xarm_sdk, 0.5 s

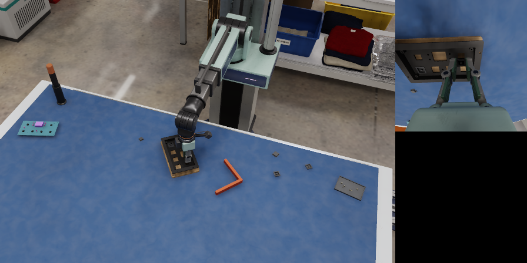R 625 -20 60, 0 0 -100, 80 59 0, 19. Base. Camera 1594 343 1390, -63 -21 -75, -33 95 1
arm.set_servo_cartesian([625.3, -20.0, 60.0, -179.9, -0.1, 126.4])
arm.set_gripper_position(168)
base.move(0.0, 0.0, 0.0)

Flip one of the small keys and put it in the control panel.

arm.set_servo_cartesian([625.6, -20.0, 45.9, -179.9, -0.1, 126.4])
arm.set_gripper_position(90)
base.move(0.0, 0.1, 0.0)
